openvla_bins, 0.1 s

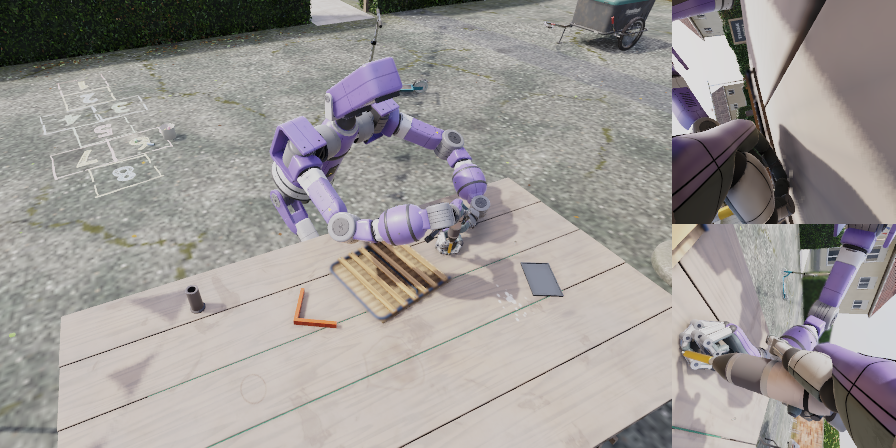R 435 -3 1360, 81 40 43, -8 -66 75, 0, tips 72 92 79, 21 34 81, 4 36 71, -12 43 47. L 400 113 1502, -13 92 -38, 99 9 -13, 0, tips 18 -42 105, 19 -53 107, 7 -45 63, -10 -43 56. Base. Camera 1063, -1 -76 -64

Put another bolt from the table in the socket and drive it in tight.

130 126 125 128 128 128 0 128 128 128 128 128 128 128 128 128 128 128 128 128 128 128 128 128 128 0 126 129 129 128 128 128 128 128 128 128 128 128 128 128 128
